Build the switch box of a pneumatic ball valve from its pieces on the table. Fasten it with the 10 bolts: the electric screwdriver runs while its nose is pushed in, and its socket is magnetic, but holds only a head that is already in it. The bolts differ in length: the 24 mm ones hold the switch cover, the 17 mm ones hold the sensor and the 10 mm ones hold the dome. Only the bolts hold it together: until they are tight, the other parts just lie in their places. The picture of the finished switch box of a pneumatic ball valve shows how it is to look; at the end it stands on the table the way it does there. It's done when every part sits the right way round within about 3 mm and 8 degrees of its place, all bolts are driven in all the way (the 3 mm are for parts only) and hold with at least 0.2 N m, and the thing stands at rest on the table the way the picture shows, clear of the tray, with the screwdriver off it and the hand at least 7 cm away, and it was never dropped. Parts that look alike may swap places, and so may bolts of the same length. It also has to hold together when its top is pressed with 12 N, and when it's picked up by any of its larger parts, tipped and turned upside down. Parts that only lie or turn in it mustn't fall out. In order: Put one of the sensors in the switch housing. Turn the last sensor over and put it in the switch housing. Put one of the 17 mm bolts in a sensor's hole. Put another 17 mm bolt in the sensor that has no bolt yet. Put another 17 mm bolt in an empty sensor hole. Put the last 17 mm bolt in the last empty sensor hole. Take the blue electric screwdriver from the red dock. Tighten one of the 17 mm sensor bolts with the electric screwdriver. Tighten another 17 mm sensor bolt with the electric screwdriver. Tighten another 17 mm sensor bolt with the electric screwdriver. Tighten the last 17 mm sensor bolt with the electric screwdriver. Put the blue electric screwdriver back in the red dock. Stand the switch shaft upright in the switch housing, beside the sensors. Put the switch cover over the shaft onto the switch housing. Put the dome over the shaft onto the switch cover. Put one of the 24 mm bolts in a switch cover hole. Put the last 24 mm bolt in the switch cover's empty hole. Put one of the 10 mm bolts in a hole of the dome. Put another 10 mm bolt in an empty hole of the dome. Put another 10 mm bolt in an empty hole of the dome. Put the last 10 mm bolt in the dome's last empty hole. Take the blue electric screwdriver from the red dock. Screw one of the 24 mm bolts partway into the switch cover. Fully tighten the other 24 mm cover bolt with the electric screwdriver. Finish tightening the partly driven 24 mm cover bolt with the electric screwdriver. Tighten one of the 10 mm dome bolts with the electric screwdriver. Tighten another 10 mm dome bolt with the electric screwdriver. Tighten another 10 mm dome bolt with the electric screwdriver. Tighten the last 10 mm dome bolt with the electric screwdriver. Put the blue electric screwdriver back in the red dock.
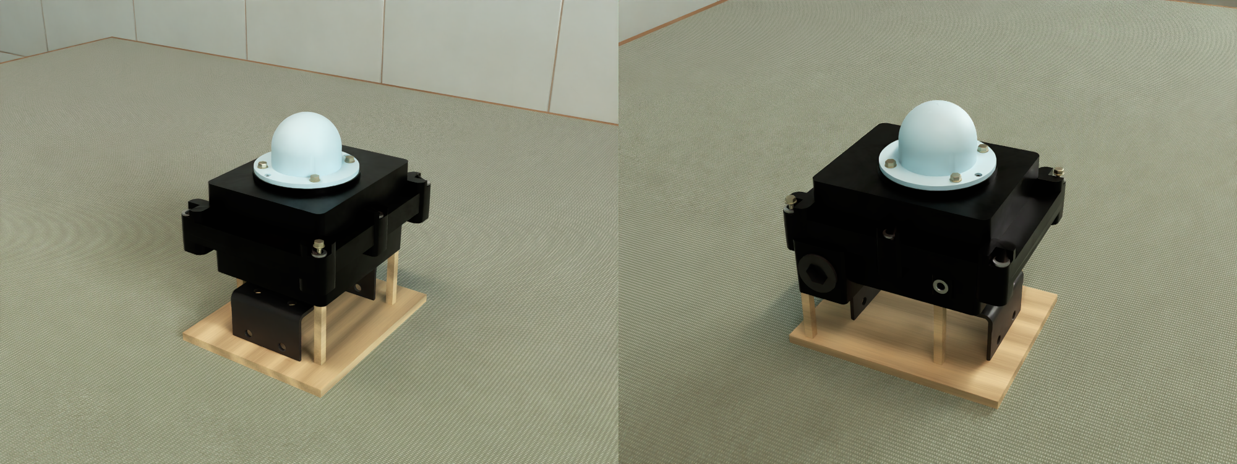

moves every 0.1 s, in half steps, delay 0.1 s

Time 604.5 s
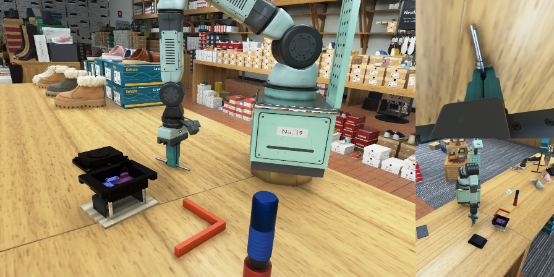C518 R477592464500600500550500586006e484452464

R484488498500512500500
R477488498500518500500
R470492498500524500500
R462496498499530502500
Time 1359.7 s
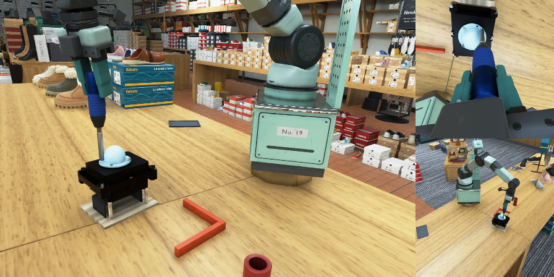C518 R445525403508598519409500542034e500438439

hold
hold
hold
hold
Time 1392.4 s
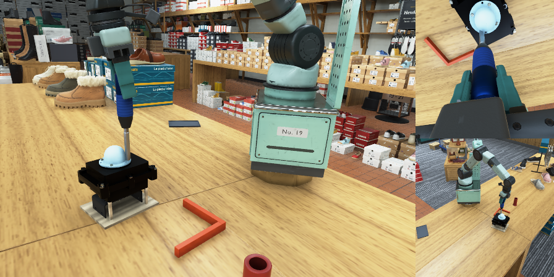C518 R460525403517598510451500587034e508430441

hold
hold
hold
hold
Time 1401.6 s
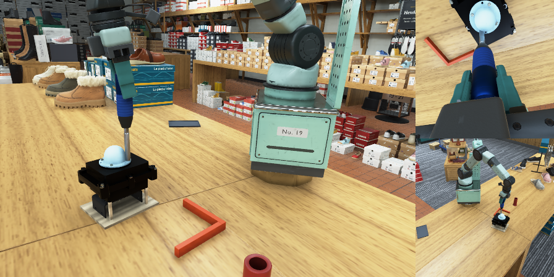C518 R460525403517598510451500587034e508430441

hold
hold
hold
hold
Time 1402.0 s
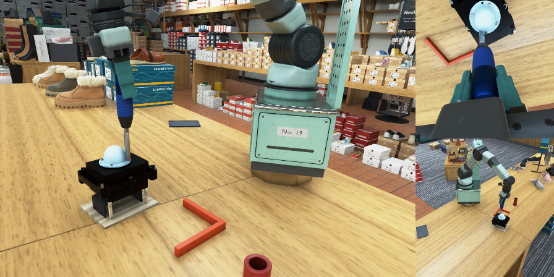C518 R460525403517598510451500587034e508430441

hold
hold
hold
hold
hold
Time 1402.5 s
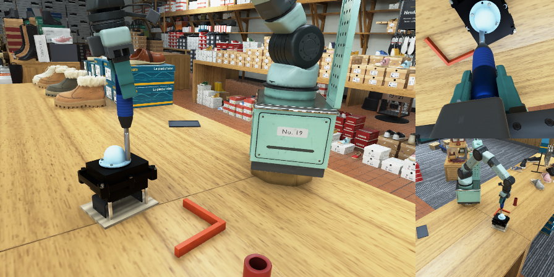C518 R460525403517598510451500587034e508430441

hold
hold
hold
hold
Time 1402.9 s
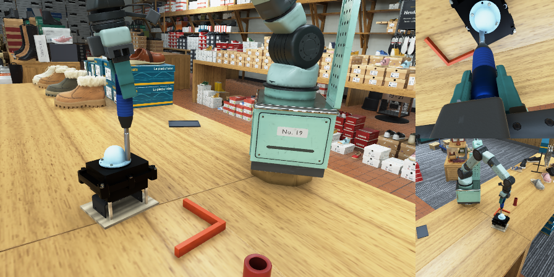C518 R460525403517598510451500587034e508430441

hold
hold
hold
hold
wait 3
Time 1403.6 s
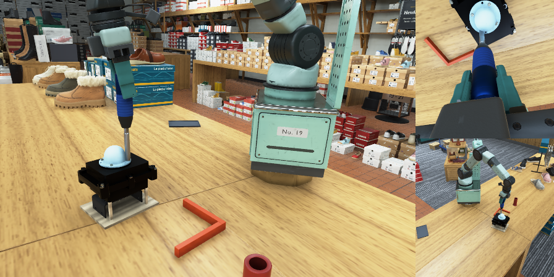C518 R460525403517598510451500587034e508430441

R500502500
hold
R500500500
R500498500
R500494500
R502490501
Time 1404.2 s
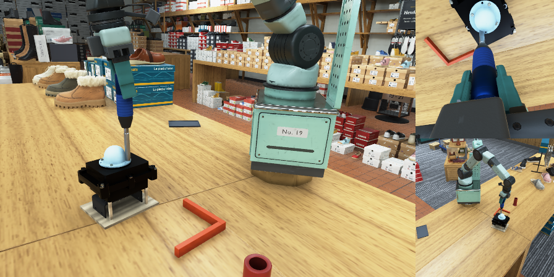C518 R460525403517598510451500587034e508430441

R502484501
R503482507
R503484510
R502488518
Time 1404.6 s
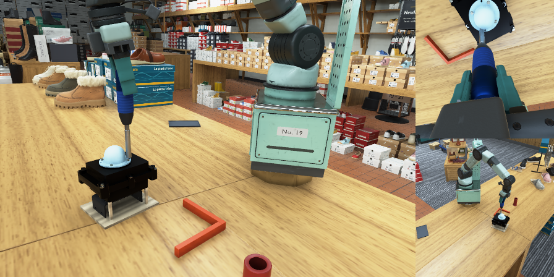C518 R460523404518598510451500587034e509429441

R497492525499500502500
R489496529500500507500
R486500527501500513500
R487500518500500514500
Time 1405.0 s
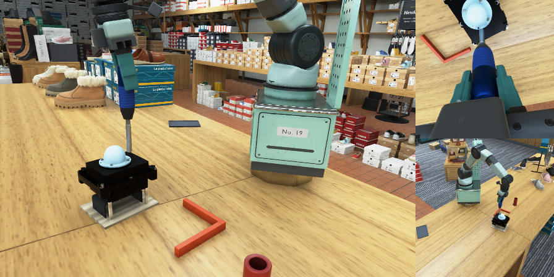C518 R459521408515598510451499587034e510427444

R489502512498500516500
R492502504500500514500
R497502498500500510500
R498500496501500506500
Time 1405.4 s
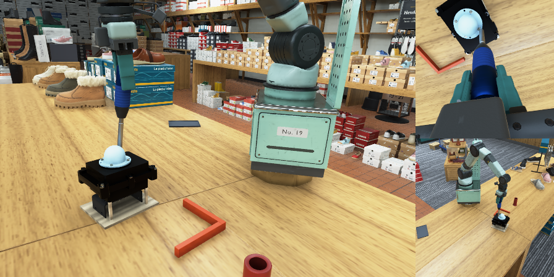C518 R457522411505599509452494587034e514424446

hold
hold
R500498500
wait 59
R497498500
R496498499500500497500
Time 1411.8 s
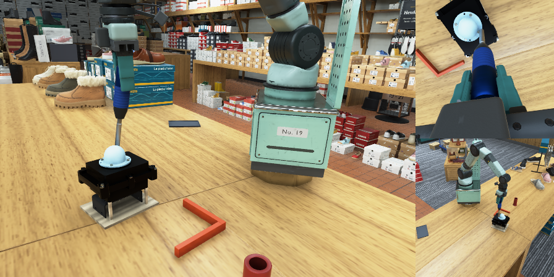C518 R457522411502599510452493587034e514424445

R491498499500500493500
R485498497501500491500
R480498498500500490500
R478498497500500490500
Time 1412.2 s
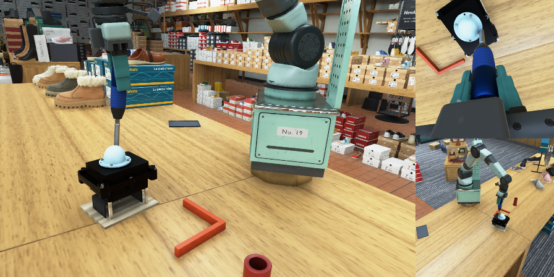C518 R455522410507599510452494587034e511426445

R478500497501500488500
R483500496500500490500
R487502498500500493500
R488502499499500494500
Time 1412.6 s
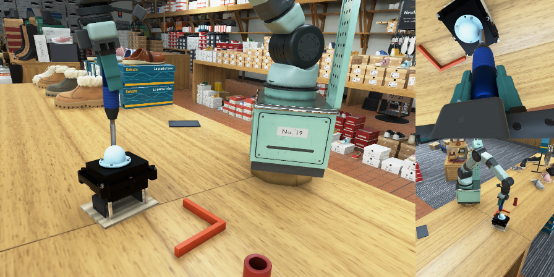C518 R450522410515598510451499587034e505431444

R493504500
R496502499
R500502497
hold
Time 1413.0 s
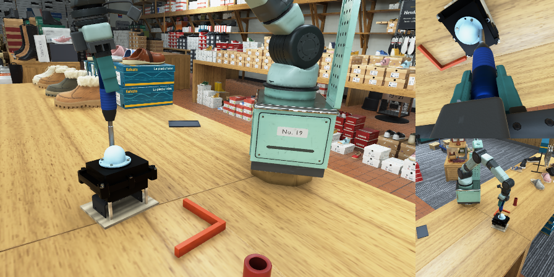C518 R449523409517598510451500587034e503433443

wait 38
R502500501
R504500501
hold
R503498500
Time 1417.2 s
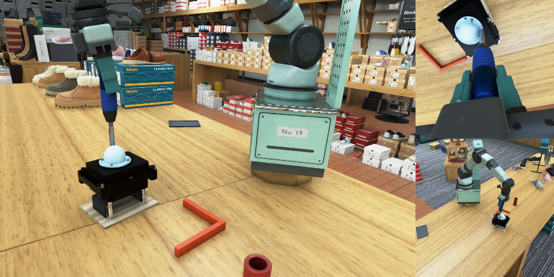C518 R450524409517598510451500587034e503433443

R504498501
hold
R503498500
R503498500
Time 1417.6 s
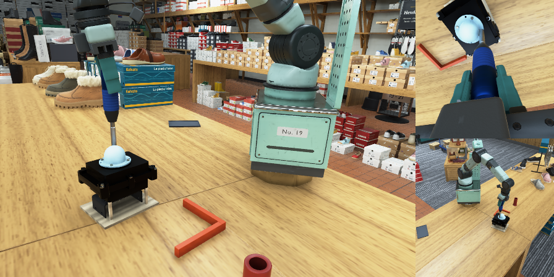C518 R450524410517598510451500587034e503433443

hold
R502498501
hold
R502498501
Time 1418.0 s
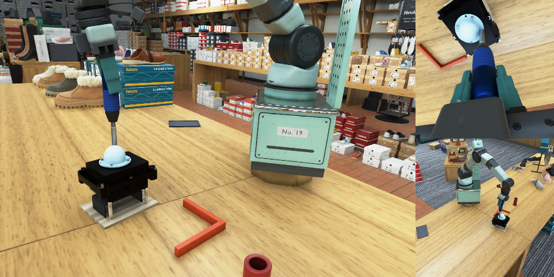C518 R451524410517598510451500587034e504432443

hold
hold
hold
hold
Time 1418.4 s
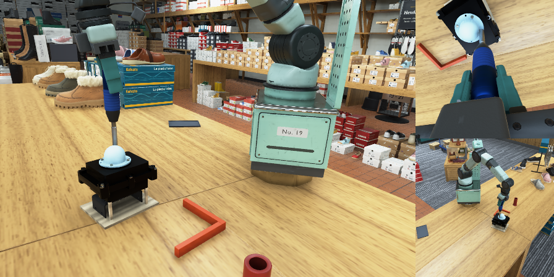C518 R451524410517598510451500587034e504432444

R501500498
hold
R500498500
R500496500
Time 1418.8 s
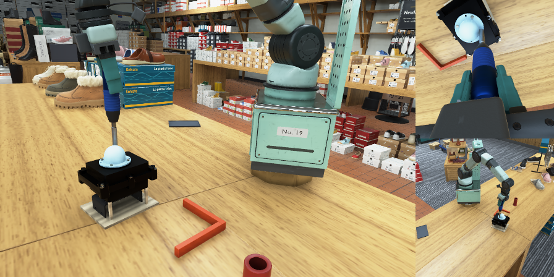C518 R451524410517598510451499587034e504432443

R500494500
R500492500
R499492502
R499492502
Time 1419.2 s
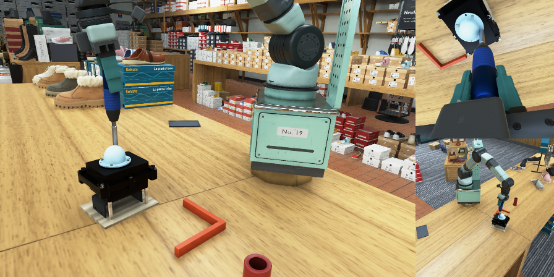C518 R451523410517598510451500587034e504432444

R504494501499500504500
R510496500501500508500
R516498502501500513500
R518498503500500514500
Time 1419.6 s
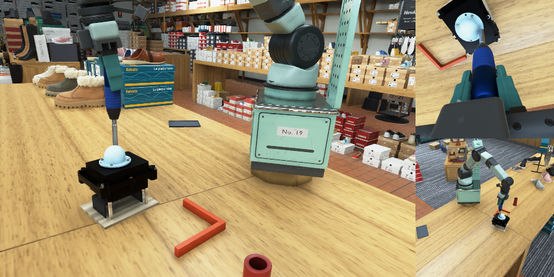C518 R452522410514598510451498587034e506430444

R522498503500500514500
R523500502501500516500
R522500501500500514500
R519500501499500512500
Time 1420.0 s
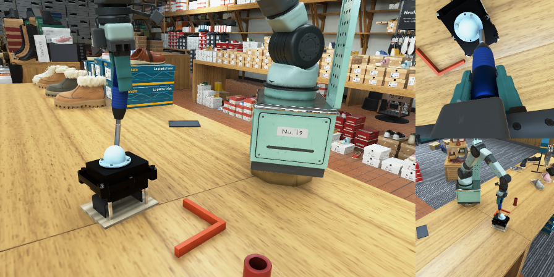C518 R456523410503599510452493587034e514424445

R513498502500500510500
R509498501
R504498501500500503500
hold
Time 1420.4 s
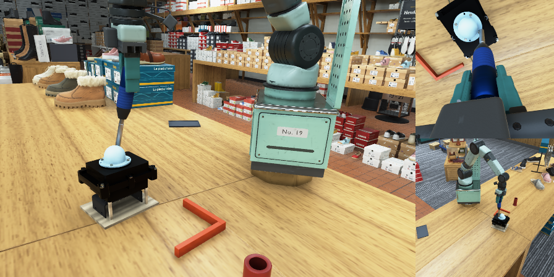C518 R459523411496599510452489587034e518421445

hold
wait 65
R501500498
R504502498
R507504497
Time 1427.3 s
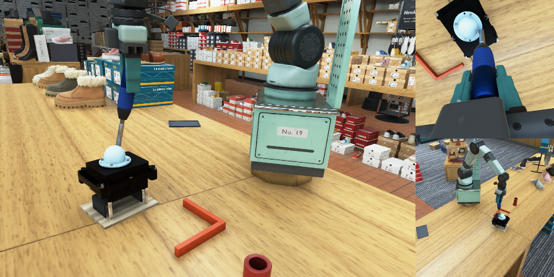C518 R460523411496599510452489587034e519421445

R507504497
R505502496
R504500498
R501500498
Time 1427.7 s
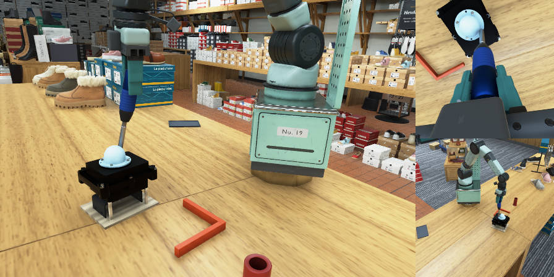C518 R461524410496599510452489587034e519421445

R500502500
hold
R500500500
R500500500
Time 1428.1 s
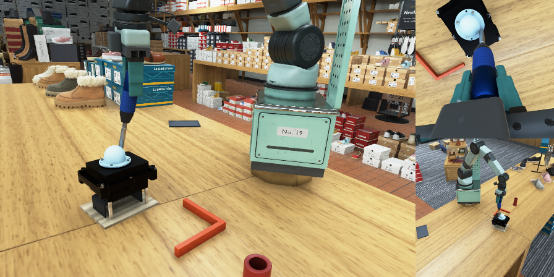C518 R461525410496599510452489587034e519421444

hold
R499502502
hold
hold
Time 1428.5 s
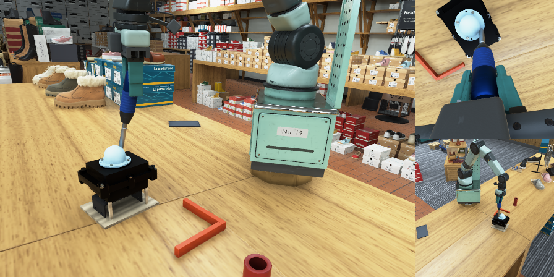C518 R461525410496599510452489587034e519421444

hold
R500500500
hold
hold
hold
R498500499
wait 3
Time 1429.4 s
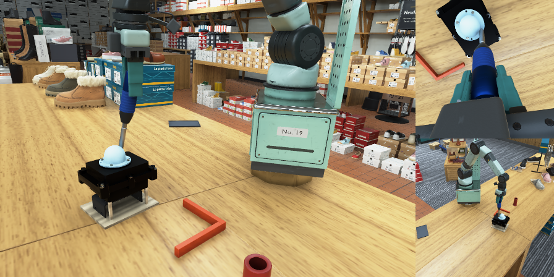C518 R461525410496599510452489587034e518421444

R500498500
hold
R501500498
hold
R502502501
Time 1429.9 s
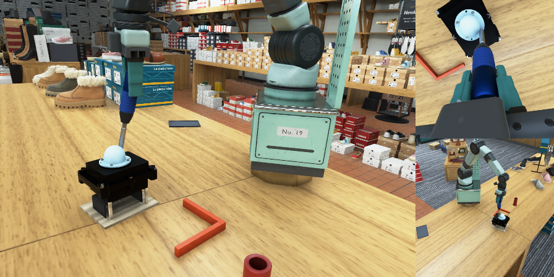C518 R461525410496599510452489587034e519421444

R500500503
R499500502
hold
R498500499500500500500
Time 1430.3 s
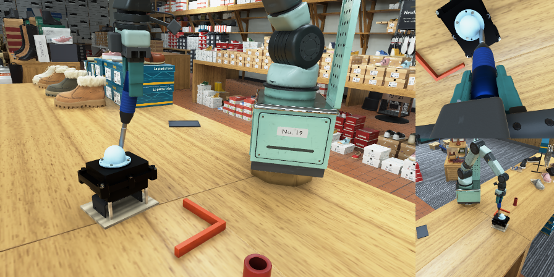C518 R461525410495599510452489587034e519421444

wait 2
R500500500
hold
R500500500500496500500
R500500500502492501500
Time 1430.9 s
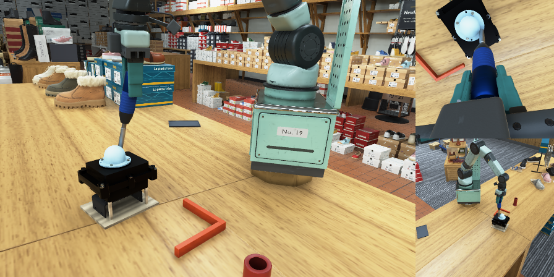C518 R461525410495599510452489587034e518421444

R500500500503486500500
R500500500503482500500
R500500500503482500500
R500500500504482501500
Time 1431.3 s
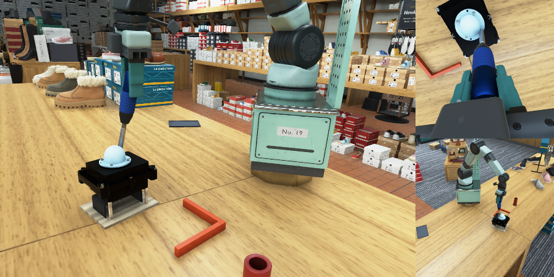C518 R461525410494599511444487582034e518421444

R500500500504480501500
R500500503504480501500
R499500502503480500500
R499500502504480498500
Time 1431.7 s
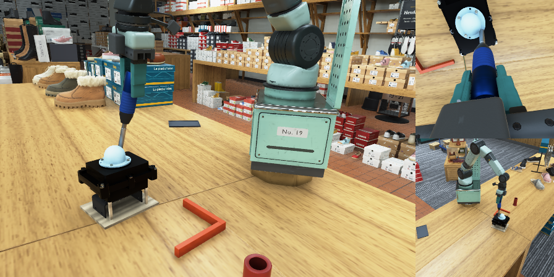C518 R461525410492599514434484573034e519421444

R497500500506478499500
R500500500506478499500
R500500500506476499500
R500500500507474500500
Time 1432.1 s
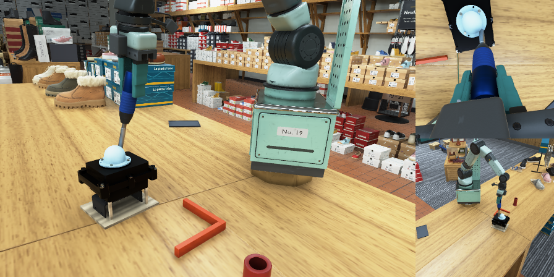C518 R461525410490598516423482561034e518421444

R500500500506472499500
R499500502506476499500
R500500500503484500500
hold
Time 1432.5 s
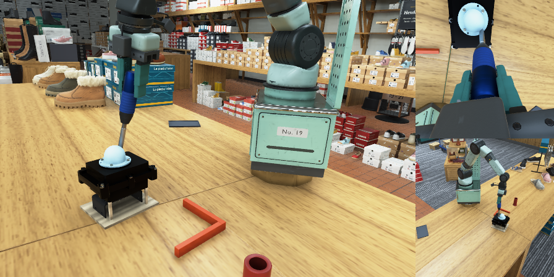C518 R460525411487597518413480544034e519421444

R500502500500498500500
hold
hold
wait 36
R496500499500500497500
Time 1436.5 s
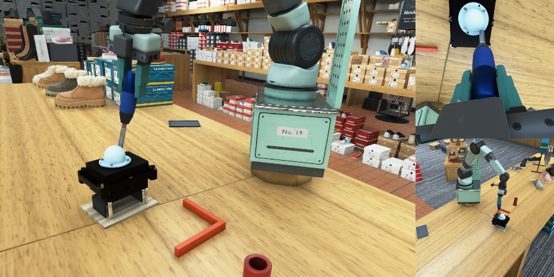C518 R460525411486597518411479542034e519421444

R491500499500500493500
R487498501500500490500
R484500501498500489500
R483498500499500487500
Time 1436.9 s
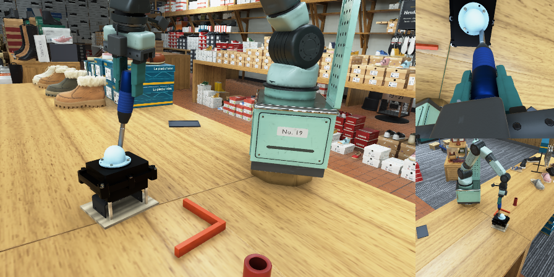C518 R458524411491598518410484541034e516422444

R483498500501500488500
R483500500499500487500
R483498500499500487500
R483498500499500487500
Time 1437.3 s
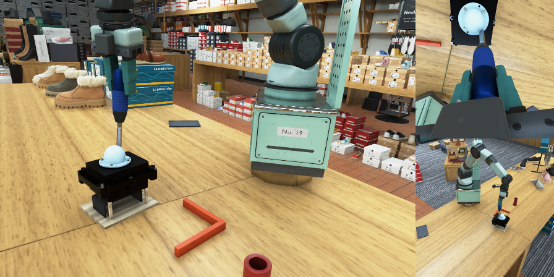C518 R455524411500598518409493542034e511426445

R484498501501502488500
R487498501500502490500
R491498499
R496498499
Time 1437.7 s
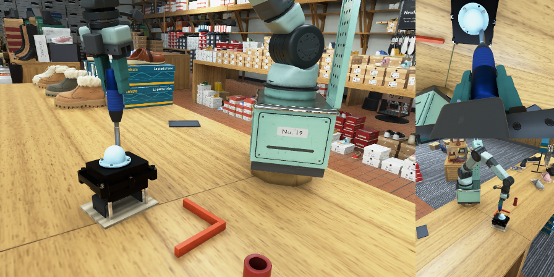C518 R452524411508598518409500542034e506430445

hold
R500500500500500500500
hold
hold
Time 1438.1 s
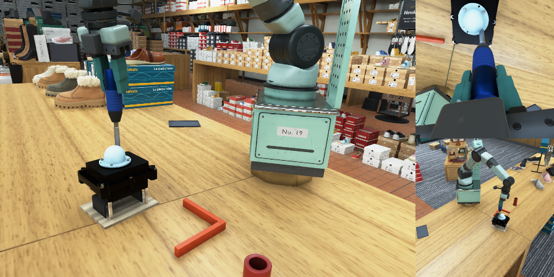C518 R451524410509598518409500542034e505431444

hold
R502498501
hold
R499500502
hold
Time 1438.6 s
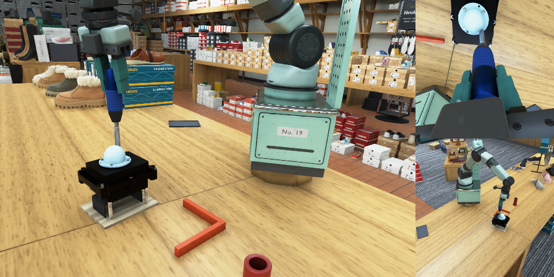C518 R452524411508598518409500542034e505431445

hold
hold
R500500500
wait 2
R500498500
hold
R500500500
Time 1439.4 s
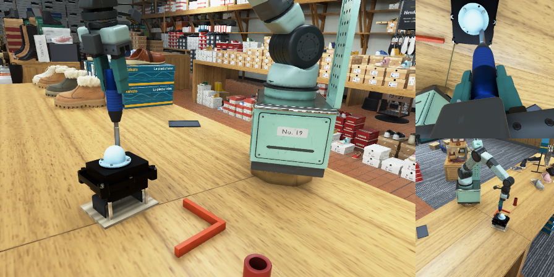C518 R451524411509598518409500542034e505431445

hold
R500502500
hold
hold
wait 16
